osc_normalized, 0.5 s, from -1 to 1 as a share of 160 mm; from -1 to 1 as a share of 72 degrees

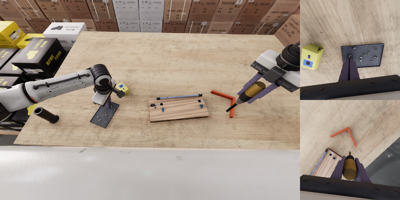R 400 -380 198, 0 0 -100, -83 -55 0, 34. L 452 237 17, 6 20 -98, -96 27 0, 2. Base. Camera 138 1 590, 52 1 -86, 1 -100 0

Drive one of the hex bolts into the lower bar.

[0.000, 0.005, 0.006, 0.000, 0.000, 0.000, 0.62, 0.001, -0.002, 0.006, 0.000, 0.000, 0.000, 0.95, 0.000, 0.000, 0.000]
